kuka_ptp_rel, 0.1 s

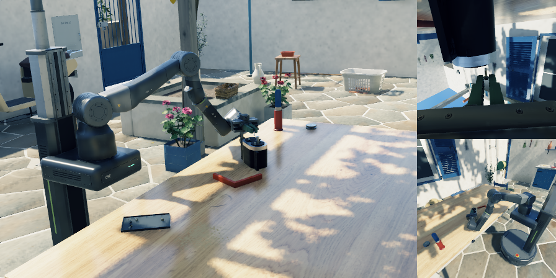R joints -66 80 61 -76 101 -38, 503 445 884, 76 -66 1, 66 76 -1, 8. Torso joints 455. Base. Camera 1391 -1274 1441, -52 80 -29, 85 53 -5

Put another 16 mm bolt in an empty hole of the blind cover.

PTP_REL {A1 0.02, A2 0.33, A3 -0.16, A4 -0.25, A5 0.28, A6 -0.13}
GRIP(0.3)
